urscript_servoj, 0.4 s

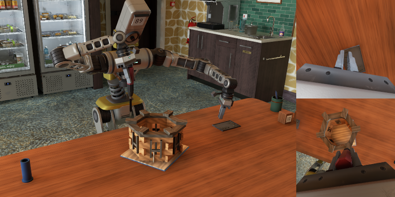R joints 119 51 -85 115 -71 92 -144, 392 -157 386, 25 16 -95, 53 -85 -1, 30. L joints 60 65 -66 79 88 -88 -111, 438 416 90, -11 -15 -98, -85 53 1, 12. Torso joints 400. Base. Camera 1688 -857 827, -80 49 -34, 52 85 1
servoj([2.0816, 0.8872, -1.4815, 2.0043, -1.2322, 1.6097, -2.5210]) # right
rq_move(186) # right
servoj([1.0481, 1.1402, -1.1563, 1.3776, 1.5432, -1.5411, -1.9389]) # left
rq_move(228) # left
set_torso([0.400])
set_base([0.000, 0.000, 0.0000])

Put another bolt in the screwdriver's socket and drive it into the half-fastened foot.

servoj([2.0833, 0.8866, -1.4803, 2.0035, -1.2308, 1.6114, -2.5207]) # right
rq_move(255) # right
servoj([1.0017, 1.1763, -1.1651, 1.4093, 1.4666, -1.4529, -2.4105]) # left
set_base([0.000, 0.000, -0.0001])
